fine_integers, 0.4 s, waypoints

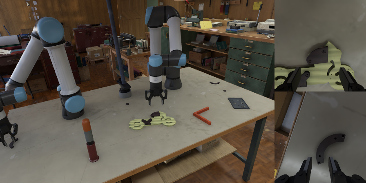R 237 -782 805, 0 1 -100, -41 91 1, 32. L 383 67 859, 0 -1 -100, 43 90 -1, 70. Camera 1285 -443 1445, -83 35 -44, 42 90 -7
23749,-78232,80519,-6501,30722,106,3186,38307,6699,85902,6915,30576,-205,6960

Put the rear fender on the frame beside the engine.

23777,-78203,78805,-6618,30709,-22,3186,38250,7188,86758,6863,30485,-192,6961
